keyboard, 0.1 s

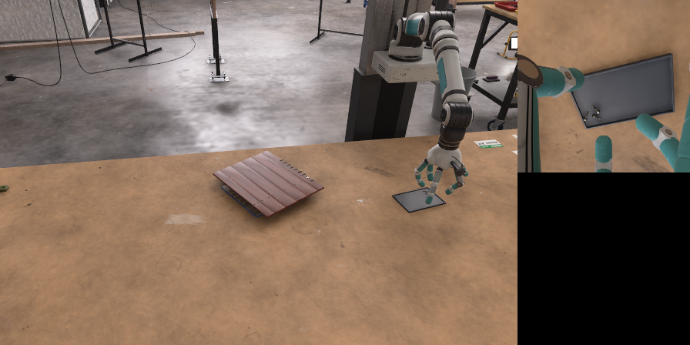R 577 780 1078, 0 100 0, -65 0 76, 67, tips 0 -41 144, 113 -37 129, 24 33 144, -24 33 144, -112 -37 129. Base. Camera 864, 0 56 83, 100 0 0

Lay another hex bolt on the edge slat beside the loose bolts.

> f1 w2 q5 x13 thumb 0 3 -4 middle -2 -3 -4 ring 2 -3 -4
